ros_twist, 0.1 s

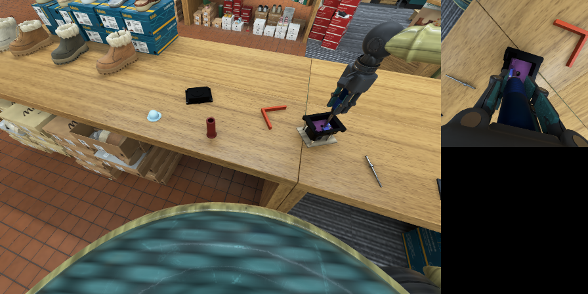R 673 -407 192, 2 -1 -100, 97 24 1, 32. Base. Camera 123 3 653, 59 3 -81, 6 -100 0

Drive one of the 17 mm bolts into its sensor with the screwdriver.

twist: {linear: {x: 0.006, y: 0.004, z: -0.004}, angular: {x: 0.00, y: 0.00, z: 0.00}}
gripper: {position: 0.000}
cmd_vel: {linear: {x: 0.000, y: 0.000}, angular: {z: 0.00}}
